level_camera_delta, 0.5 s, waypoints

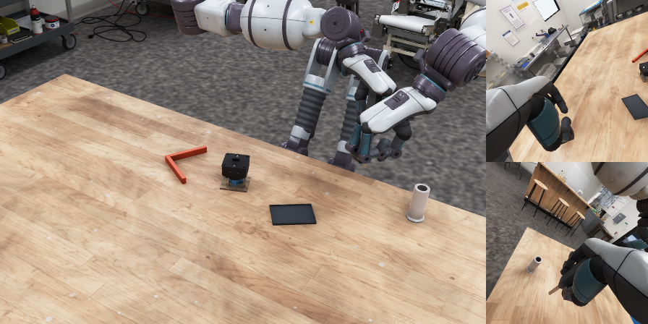R 336 685 1197, -1 99 -15, 62 -11 -77, 24, tips 14 34 152, 34 77 155, 8 80 155. L 281 624 935, -1 100 0, 95 1 32, 1, tips 24 -42 133, 27 -74 135, 9 -54 93. Base. Camera 1699, 1 56 83, 100 -3 0

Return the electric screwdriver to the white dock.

R644498454513491498485t506532489i498486495m500484493 L501501500500500500499t500500500i500500500m500500500 B500500500
